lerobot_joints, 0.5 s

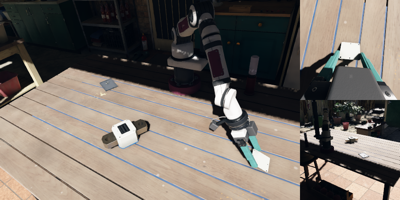R joints -42 54 86 37 35 -98, 337 425 33, -3 46 -89, 100 6 0, 62. Camera 872 454 650, -63 -51 -59, -54 83 -14
{"j1.pos": -42.5, "j2.pos": 54.0, "j3.pos": 85.5, "j4.pos": 36.7, "j5.pos": 34.8, "j6.pos": -98.2, "grip.pos": 77}

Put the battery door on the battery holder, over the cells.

{"j1.pos": -42.5, "j2.pos": 51.3, "j3.pos": 85.6, "j4.pos": 33.1, "j5.pos": 36.9, "j6.pos": -95.2, "grip.pos": 65}
